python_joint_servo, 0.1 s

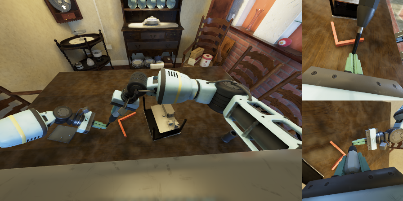R joints 92 9 -84 93 -99 60 -98, 426 143 218, 0 57 -82, 1 82 57, 33. L joints 77 63 -92 93 128 -47 91, 427 258 72, 0 -72 -69, -100 0 0, 1. Torso joints 476. Base. Camera 142 -5 633, 64 -4 -77, -6 -100 0
right.servo_j([1.609, 0.161, -1.469, 1.630, -1.736, 1.041, -1.714])
right.gripper.move(0.033)
left.servo_j([1.342, 1.101, -1.610, 1.621, 2.237, -0.820, 1.580])
left.gripper.move(0.001)
torso.move(0.476)
base.move(0.000, 0.000, 0.000)

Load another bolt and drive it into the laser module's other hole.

right.servo_j([1.607, 0.163, -1.468, 1.631, -1.736, 1.038, -1.715])
right.gripper.move(0.023)
left.gripper.move(0.024)
